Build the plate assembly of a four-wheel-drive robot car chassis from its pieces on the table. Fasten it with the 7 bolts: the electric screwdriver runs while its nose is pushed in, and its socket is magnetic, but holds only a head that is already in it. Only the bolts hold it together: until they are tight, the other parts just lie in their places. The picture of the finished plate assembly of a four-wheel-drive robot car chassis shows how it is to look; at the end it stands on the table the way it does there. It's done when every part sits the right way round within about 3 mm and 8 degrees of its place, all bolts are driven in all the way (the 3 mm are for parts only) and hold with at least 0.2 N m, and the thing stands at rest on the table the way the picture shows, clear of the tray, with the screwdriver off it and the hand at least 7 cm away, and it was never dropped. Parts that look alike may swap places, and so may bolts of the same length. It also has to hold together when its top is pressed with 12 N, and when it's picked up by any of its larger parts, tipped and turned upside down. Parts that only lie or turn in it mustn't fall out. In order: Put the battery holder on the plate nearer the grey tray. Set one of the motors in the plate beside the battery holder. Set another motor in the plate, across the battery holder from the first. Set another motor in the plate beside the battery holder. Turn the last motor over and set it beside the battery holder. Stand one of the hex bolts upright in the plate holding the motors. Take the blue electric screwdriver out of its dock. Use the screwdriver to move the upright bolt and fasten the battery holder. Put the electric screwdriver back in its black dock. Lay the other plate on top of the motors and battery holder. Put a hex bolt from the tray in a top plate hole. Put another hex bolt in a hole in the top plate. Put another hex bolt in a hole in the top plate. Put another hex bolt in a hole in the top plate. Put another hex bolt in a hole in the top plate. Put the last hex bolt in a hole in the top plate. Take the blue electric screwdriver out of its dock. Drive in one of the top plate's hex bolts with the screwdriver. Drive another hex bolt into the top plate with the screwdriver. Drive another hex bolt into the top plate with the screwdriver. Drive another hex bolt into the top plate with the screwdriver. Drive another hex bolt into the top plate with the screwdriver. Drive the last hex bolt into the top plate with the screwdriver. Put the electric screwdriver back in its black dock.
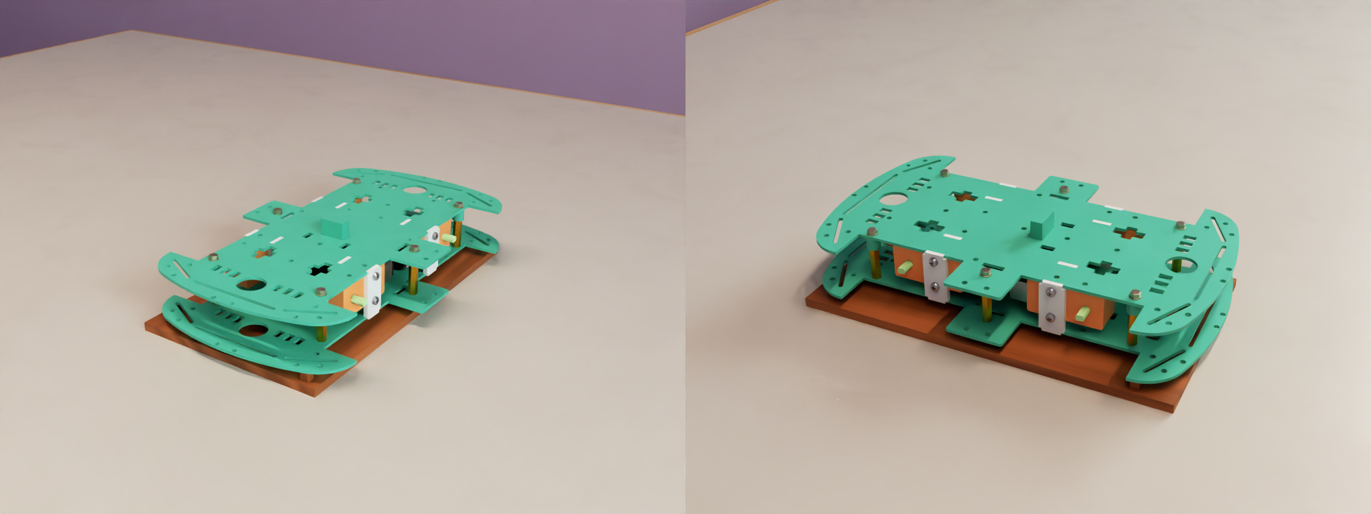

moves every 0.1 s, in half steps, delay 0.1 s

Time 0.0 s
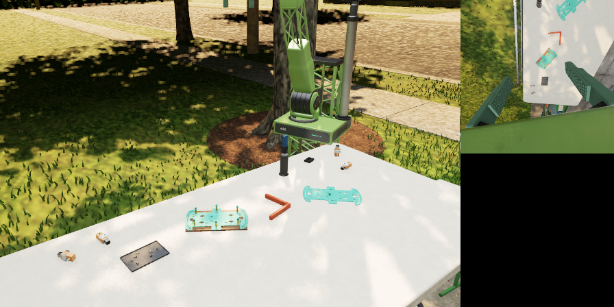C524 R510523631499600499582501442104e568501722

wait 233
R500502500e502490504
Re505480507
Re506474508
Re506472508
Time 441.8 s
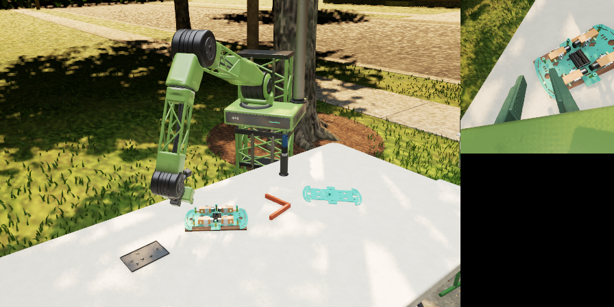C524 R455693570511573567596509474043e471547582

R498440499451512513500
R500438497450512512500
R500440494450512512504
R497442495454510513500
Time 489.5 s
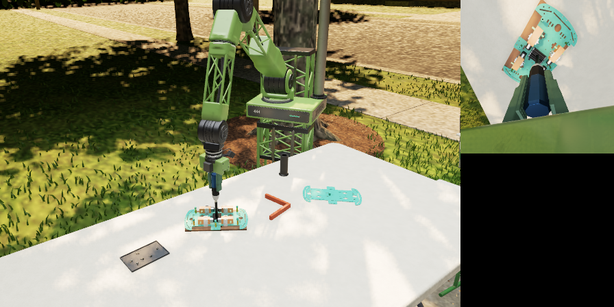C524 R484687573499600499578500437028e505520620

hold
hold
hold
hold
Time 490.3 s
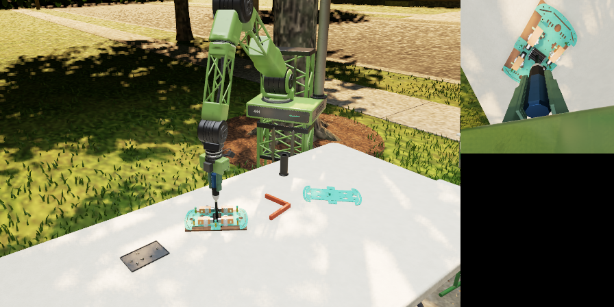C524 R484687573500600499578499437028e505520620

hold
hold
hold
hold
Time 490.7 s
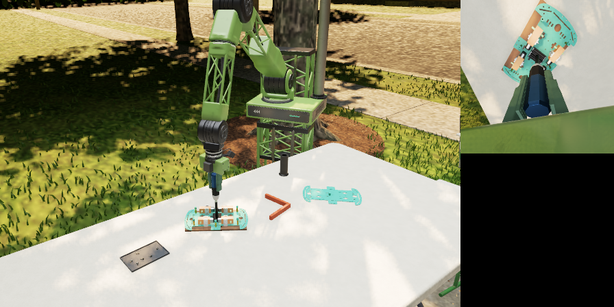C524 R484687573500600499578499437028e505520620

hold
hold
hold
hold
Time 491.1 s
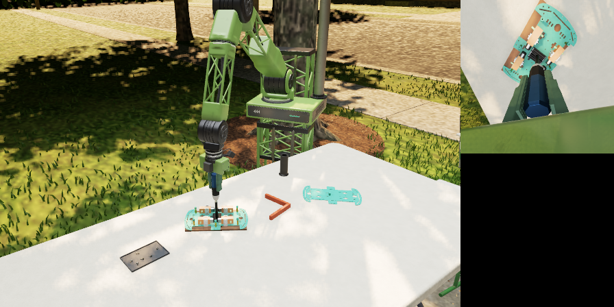C524 R484687573500600499578500437028e505520620

hold
hold
hold
hold
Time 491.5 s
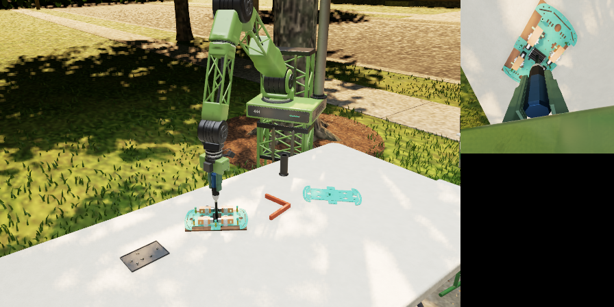C524 R484687573500600499578500437028e505520620

hold
hold
hold
hold
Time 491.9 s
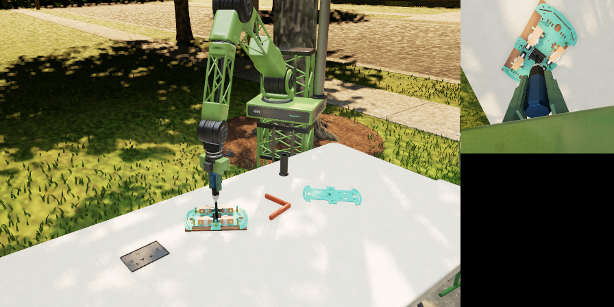C524 R484687573499600499578500437028e505520620

hold
hold
hold
hold
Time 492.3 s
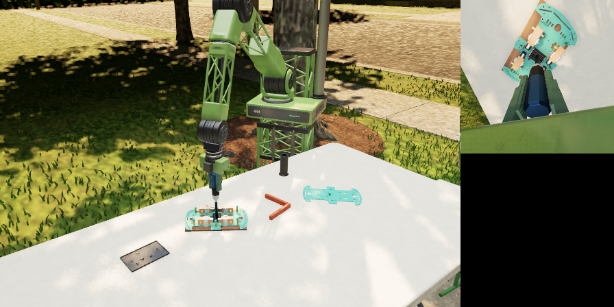C524 R484687573499600499578500437028e505520620

hold
hold
hold
hold
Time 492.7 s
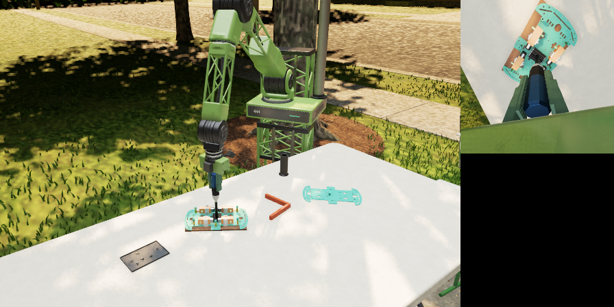C524 R484687573500600499578500437028e505520620

hold
hold
hold
hold
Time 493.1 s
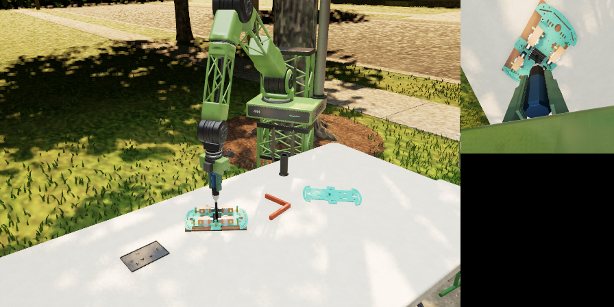C524 R484687573500600499578500437028e505520620

hold
hold
hold
hold
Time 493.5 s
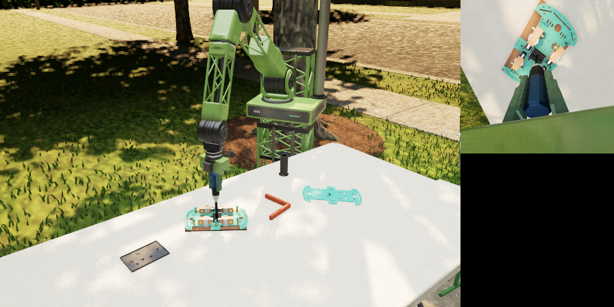C524 R484687573500600499578500437028e505520620

hold
hold
hold
hold
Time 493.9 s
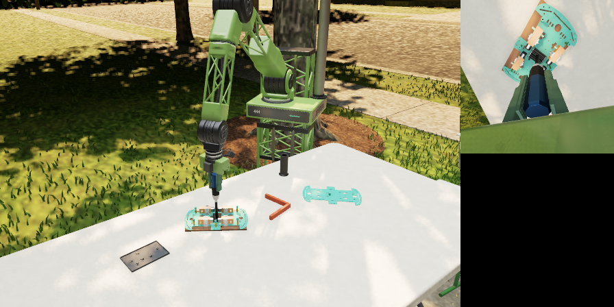C524 R484687573500600499578500437028e505520620

hold
hold
hold
hold
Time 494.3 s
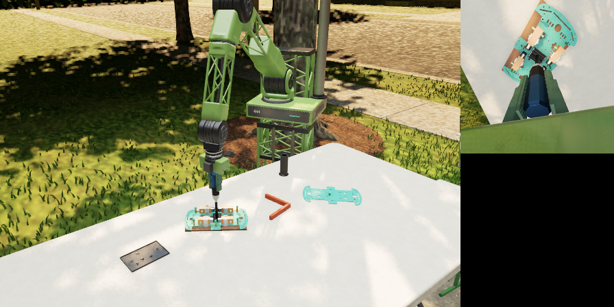C524 R484687573500600499578500437028e505520620

hold
hold
hold
hold
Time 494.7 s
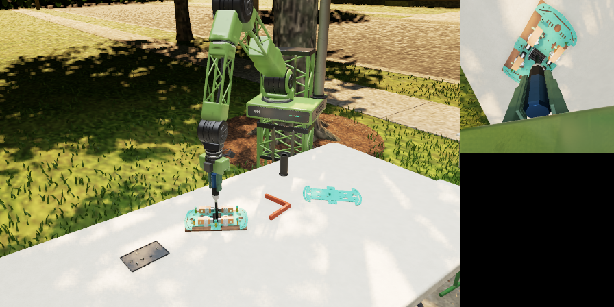C524 R484687573500600499578500437028e505520620

hold
hold
hold
hold
hold
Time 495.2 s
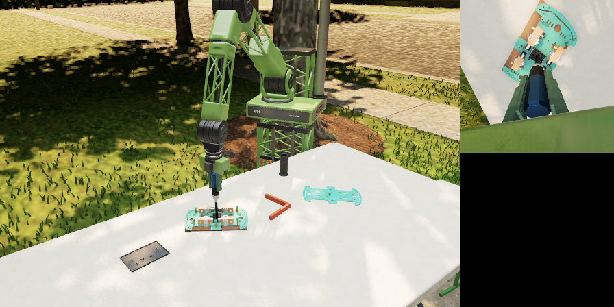C524 R484687573500600499578499437028e505520620

hold
hold
hold
hold
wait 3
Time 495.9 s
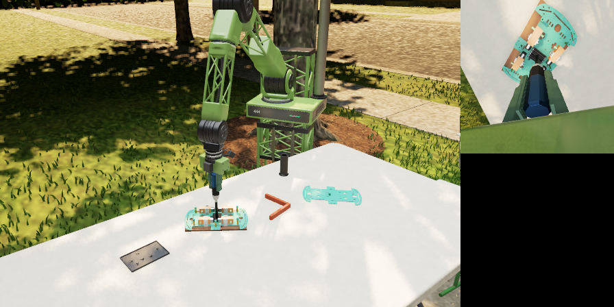C524 R484687573500600499578499437028e505520620

hold
hold
hold
hold
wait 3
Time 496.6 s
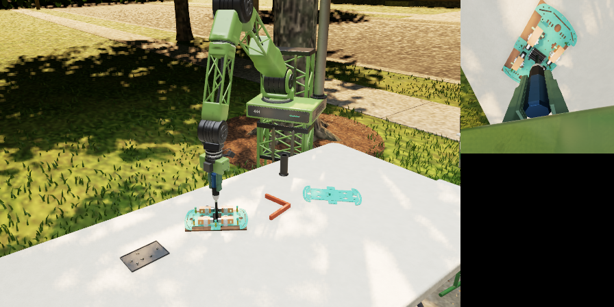C524 R484687573500600499578499437028e505520620

hold
hold
hold
hold
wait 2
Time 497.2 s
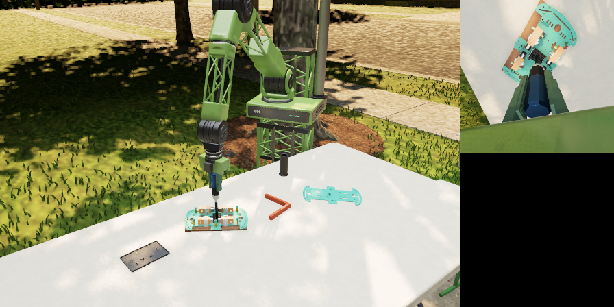C524 R484687573500600499578499437028e505520620

hold
hold
hold
hold
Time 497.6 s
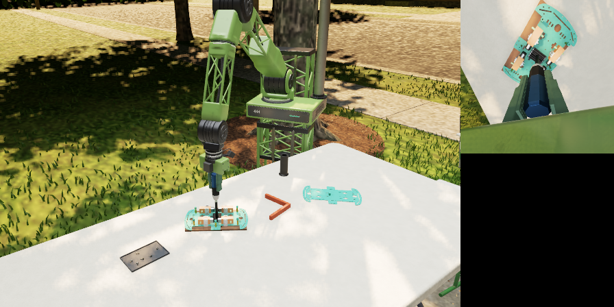C524 R484687573500600499578499437028e505520620

hold
hold
hold
hold
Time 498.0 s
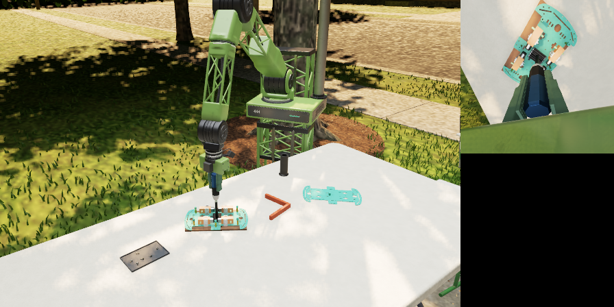C524 R484687573500600499578499437028e505520620

hold
hold
hold
hold
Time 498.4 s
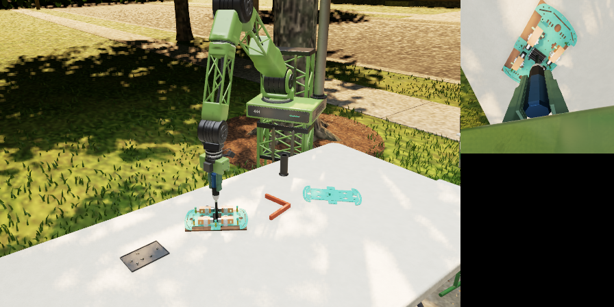C524 R484687573500600499578499437028e505520620

hold
hold
hold
hold
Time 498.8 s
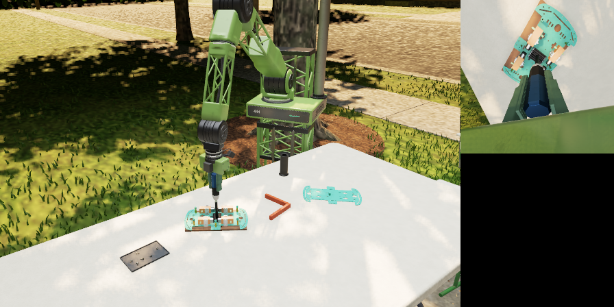C524 R484687573500600499578499437028e505520620

hold
hold
hold
hold
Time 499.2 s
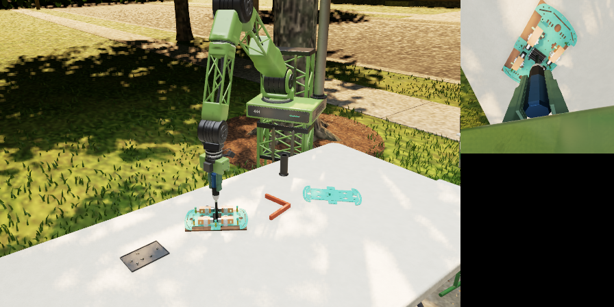C524 R484687573500600499578499437028e505520620

hold
hold
hold
hold
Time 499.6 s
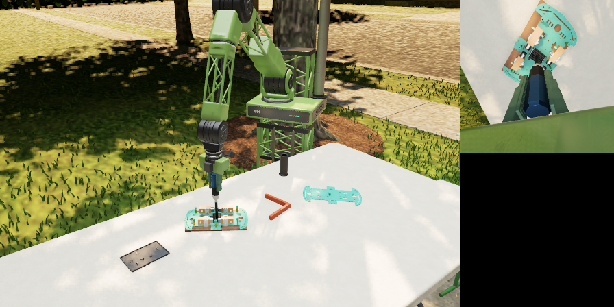C524 R484687573500600499578499437028e505520620

hold
hold
hold
hold
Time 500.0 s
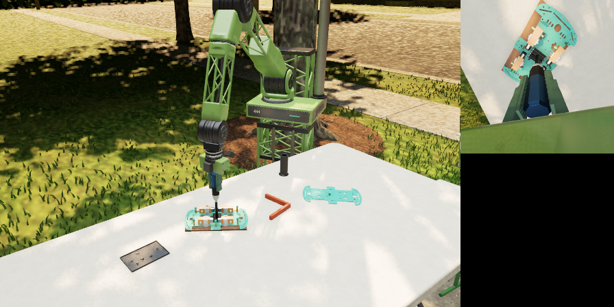C524 R484687573500600499578500437028e505520620

hold
hold
hold
hold
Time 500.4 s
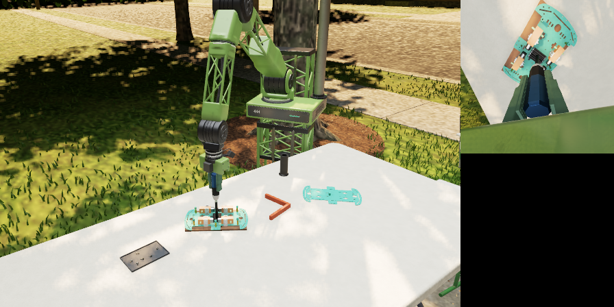C524 R484687573500600499578500437028e505520620

hold
hold
hold
hold
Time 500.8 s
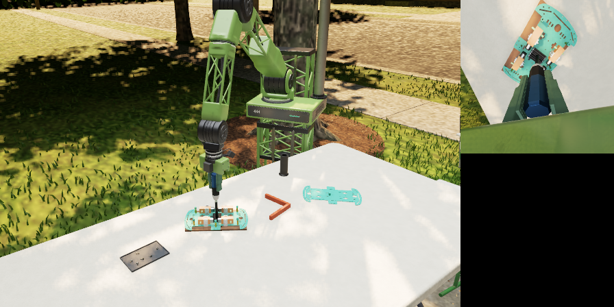C524 R484687573500600499578500437028e505520620

hold
hold
hold
hold
hold
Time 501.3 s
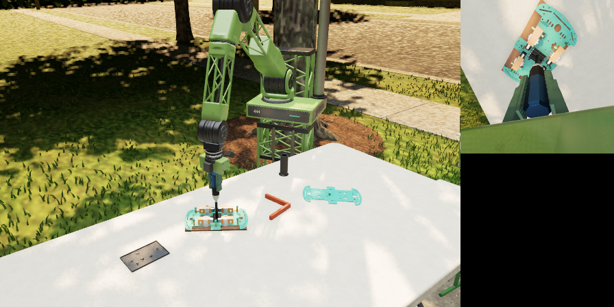C524 R484687573500600499578500437028e505520620

hold
hold
hold
hold
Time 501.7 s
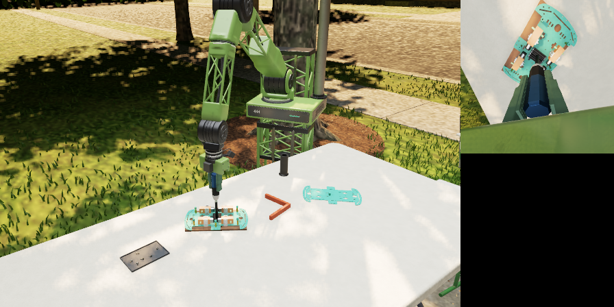C524 R484687573500600499578500437028e505520620

hold
hold
hold
hold
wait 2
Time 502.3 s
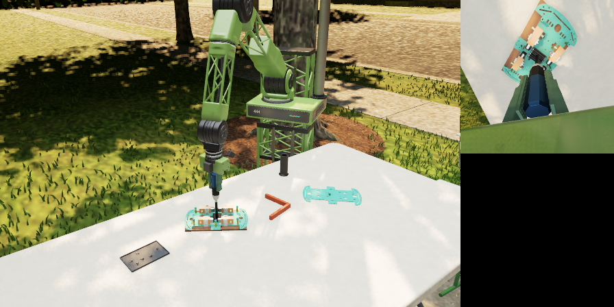C524 R484687573500600499578500437028e505520620

hold
hold
hold
hold
hold
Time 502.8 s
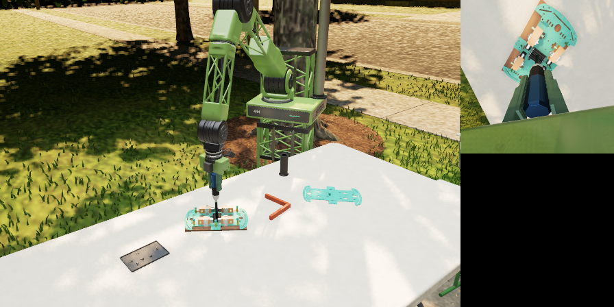C524 R484687573500600499578500437028e505520620

hold
hold
hold
hold
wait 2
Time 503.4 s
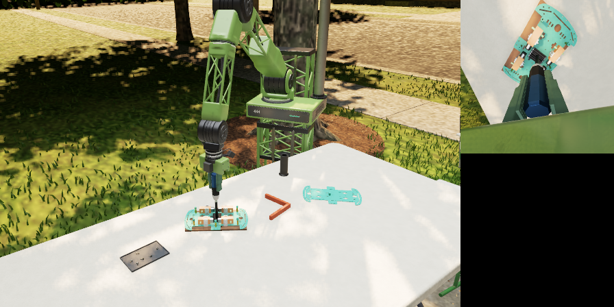C524 R484687573500600499578500437028e505520620

hold
hold
hold
hold
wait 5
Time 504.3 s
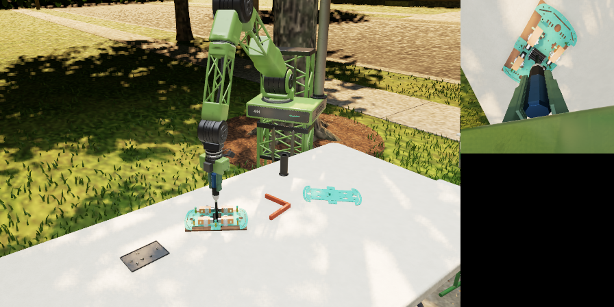C524 R484687573500600499578500437028e505520620

hold
hold
hold
hold
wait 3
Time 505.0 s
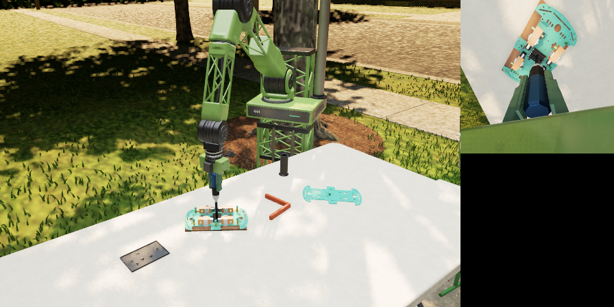C524 R484687573500600499578500437028e505520620

hold
hold
hold
hold
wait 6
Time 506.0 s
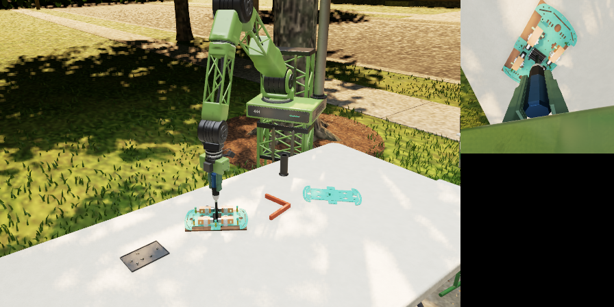C524 R484687573500600499578500437028e505520620

hold
hold
hold
hold
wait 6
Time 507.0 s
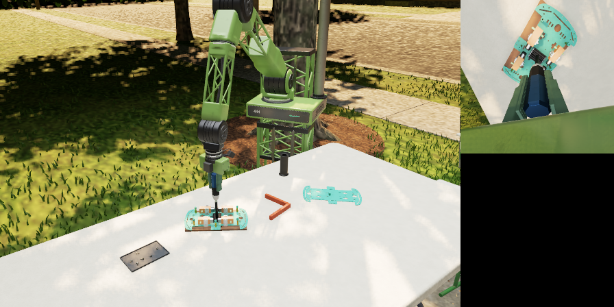C524 R484687573500600499578500437028e505520620

hold
hold
hold
hold
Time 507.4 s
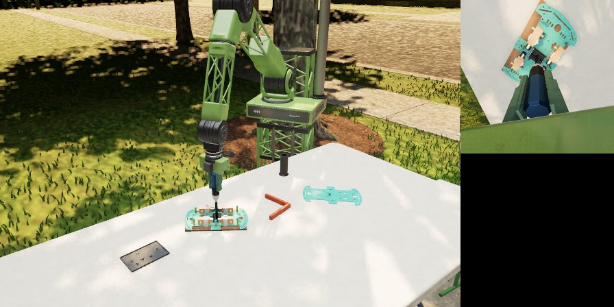C524 R484687573500600499578500437028e505520620

hold
hold
hold
hold
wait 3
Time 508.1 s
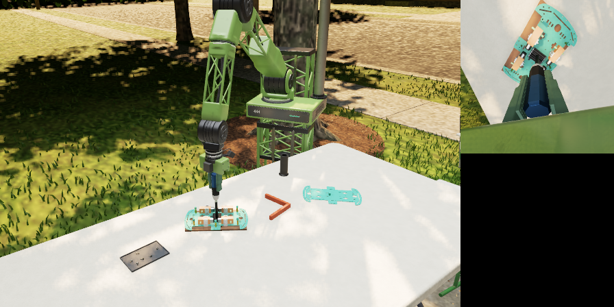C524 R484687573500600499578500437028e505520620

hold
hold
hold
hold
hold
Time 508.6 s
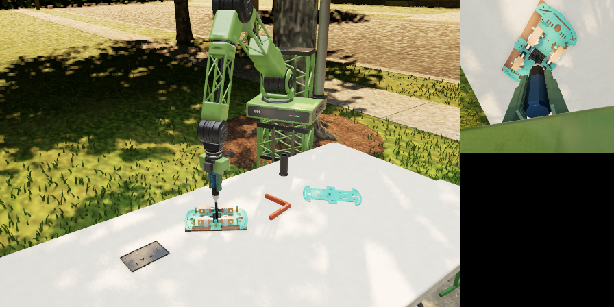C524 R484687573500600499578500437028e505520620

hold
hold
hold
hold
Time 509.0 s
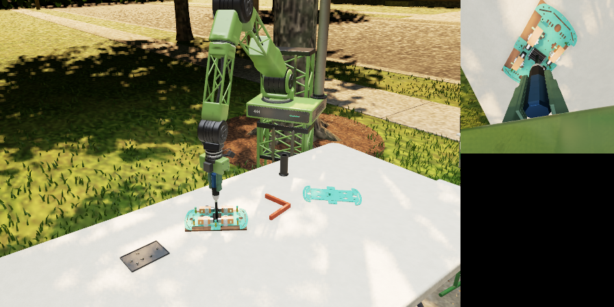C524 R484687573500600499578500437028e505520620

hold
hold
hold
hold
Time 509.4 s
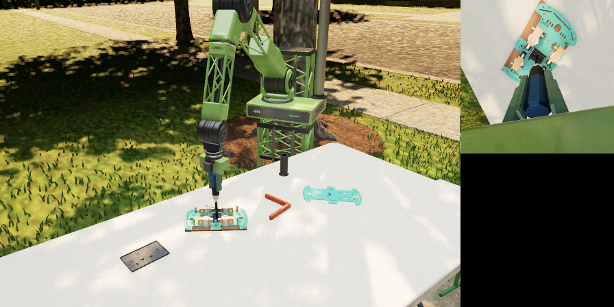C524 R484687573500600499578500437028e505520620

hold
hold
hold
hold
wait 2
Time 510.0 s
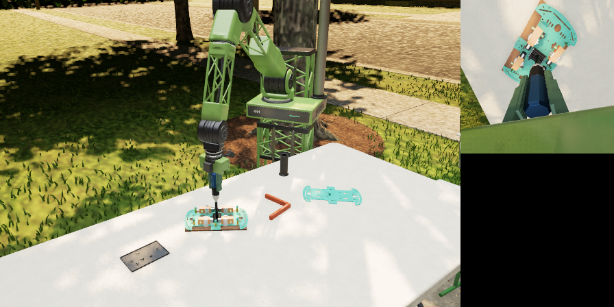C524 R484687573500600499578500437028e505520620

hold
hold
hold
hold
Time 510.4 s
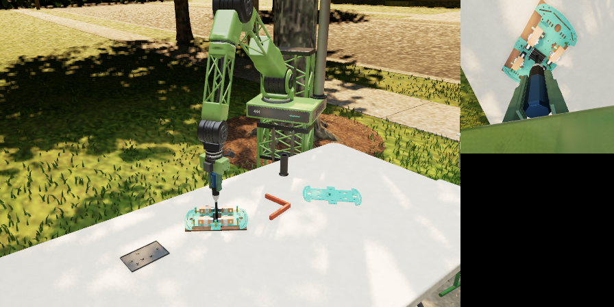C524 R484687573500600499578500437028e505520620

hold
hold
hold
hold
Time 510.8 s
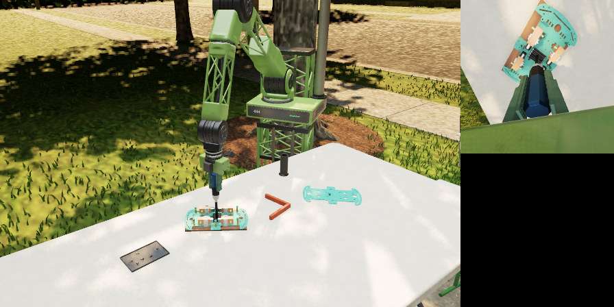C524 R484687573500600499578500437028e505520620

hold
hold
hold
hold
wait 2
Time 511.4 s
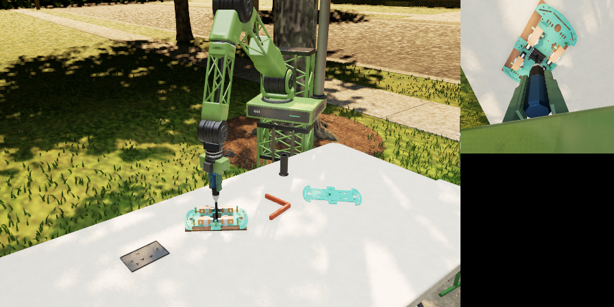C524 R484687573500600499578500437028e505520620

hold
hold
hold
hold
hold
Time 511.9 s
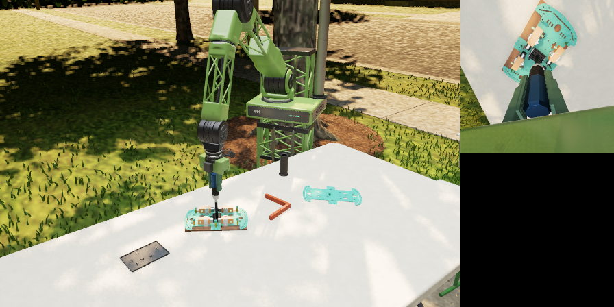C524 R484687573500600499578500437028e505520620

hold
hold
hold
hold
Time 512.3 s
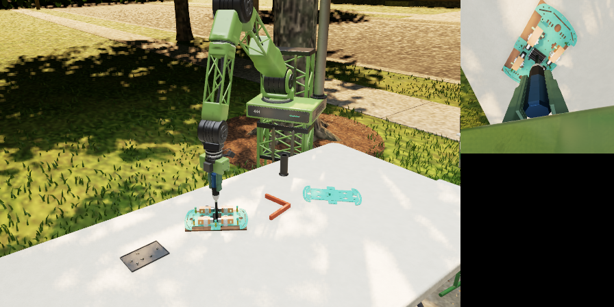C524 R484687573500600499578500437028e505520620

hold
hold
hold
hold
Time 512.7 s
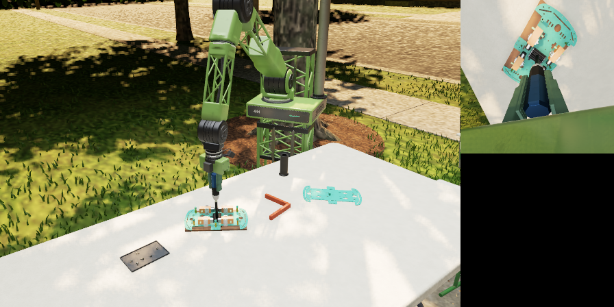C524 R484687573500600499578500437028e505520620

hold
hold
hold
hold
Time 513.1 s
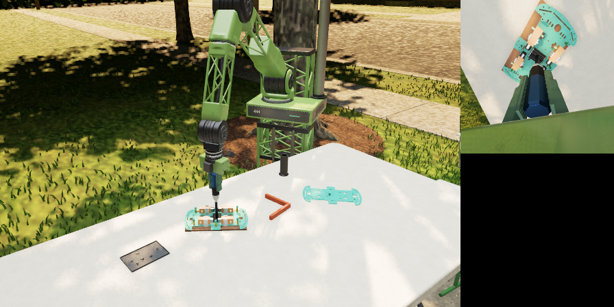C524 R484687573500600499578500437028e505520620

hold
hold
hold
hold
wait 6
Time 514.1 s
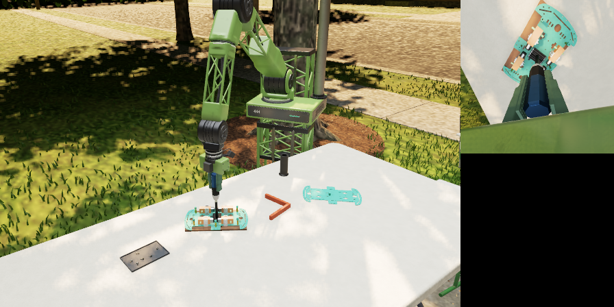C524 R484687573500600499578500437028e505520620

hold
hold
hold
hold
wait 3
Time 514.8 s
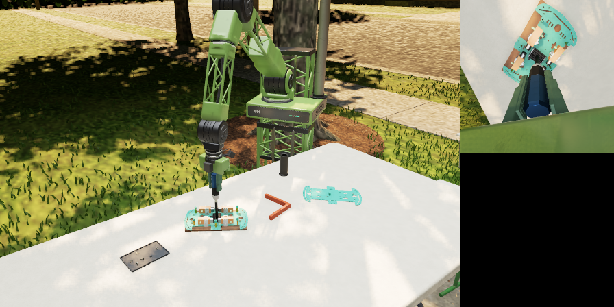C524 R484687573500600499578500437028e505520620

hold
hold
hold
hold
